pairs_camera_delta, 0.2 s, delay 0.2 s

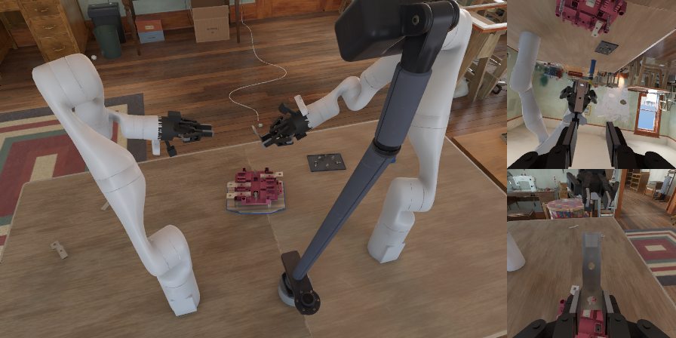R 50 -101 1119, -86 45 24, -16 -69 70, 23. L -156 -124 1065, 94 1 35, -29 -55 78, 34. Camera 989, -1 -70 -71

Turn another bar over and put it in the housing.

R: position x=+16 y=+32 z=+21 rotation rx=+4.1 ry=+15.7 rz=-10.7 grip=-5 | L: position x=-89 y=+40 z=+30 rotation rx=-13.3 ry=-12.2 rz=+7.7
